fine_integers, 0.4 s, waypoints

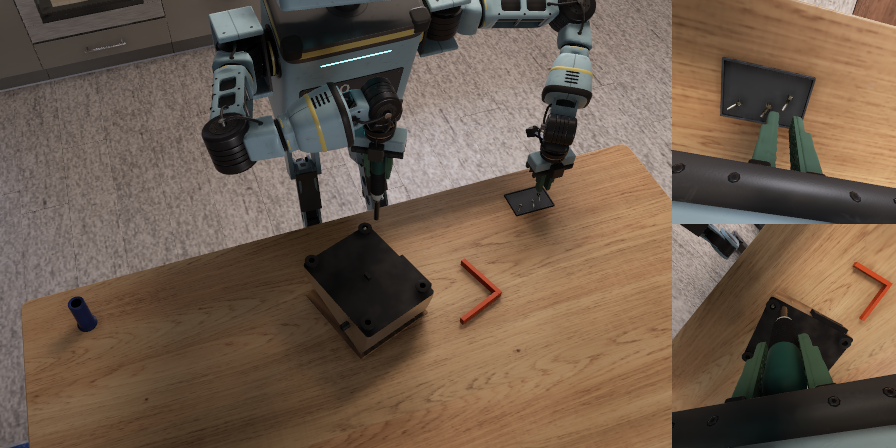R 389 -35 1109, -1 0 -100, 51 86 0, 33. L 337 459 821, 0 0 -100, 2 100 0, 14. Base. Camera 1402 -428 2300, -59 17 -79, 31 95 -2
38864,-3451,110893,-8208,-30268,2,3256,33699,45927,82072,291,31394,31,1350,0,0,0

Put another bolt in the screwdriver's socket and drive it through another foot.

42710,2523,115240,-8335,-30310,-86,0,33612,46132,82011,414,31391,32,1350,-15,23,-1
